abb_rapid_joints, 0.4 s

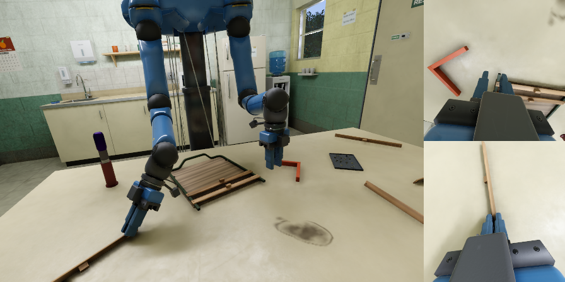R joints -3 28 50 -40 -58 71, 678 -311 22, 40 -53 -75, -80 -60 0, 8. L joints -6 22 82 0 -104 24, 564 167 85, 1 -1 -100, 32 -95 1, 28. Torso joints 687. Base. Camera 1152 -144 412, -93 16 -33, 19 98 -8
T_ROB_R: MoveAbsJ [-2.6,28.2,50.1,-40.3,-58.4,71.0], vmax, fine, tool0;
T_ROB_R: g_MoveTo 8.5;
T_ROB_L: MoveAbsJ [-5.6,21.7,82.1,0.3,-103.8,24.1], vmax, fine, tool0;
T_ROB_L: g_MoveTo 27.6;
Set_torso [687.4];
Set_base [0.0,0.0,0.0];

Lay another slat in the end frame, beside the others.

T_ROB_R: MoveAbsJ [-2.6,28.0,51.1,-40.0,-59.0,70.5], vmax, fine, tool0;
T_ROB_R: g_MoveTo 0.0;
T_ROB_L: MoveAbsJ [-5.8,21.9,82.0,0.5,-104.0,24.6], vmax, fine, tool0;
Set_base [0.0,0.1,0.0];
